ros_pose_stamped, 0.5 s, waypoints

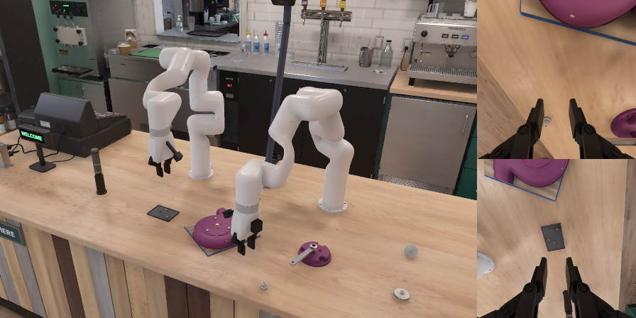R 454 -263 234, 0 0 -100, 96 -26 0, 28. L 580 150 97, 1 0 -100, -93 36 -1, 38. Camera 1584 590 962, -81 -38 -44, -43 90 0
right_pose: {position: {x: 0.4537, y: -0.2627, z: 0.2340}, orientation: {x: -0.794, y: -0.607, z: -0.001, w: 0.002}}
right_gripper: {position: 0.0279}
left_pose: {position: {x: 0.5803, y: 0.1501, z: 0.0965}, orientation: {x: -0.568, y: 0.823, z: -0.003, w: 0.001}}
left_gripper: {position: 0.0381}

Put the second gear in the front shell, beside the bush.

right_pose: {position: {x: 0.4538, y: -0.2628, z: 0.2339}, orientation: {x: -0.795, y: -0.607, z: -0.001, w: 0.002}}
left_pose: {position: {x: 0.6437, y: 0.2454, z: 0.0900}, orientation: {x: -0.717, y: 0.697, z: -0.001, w: 0.001}}
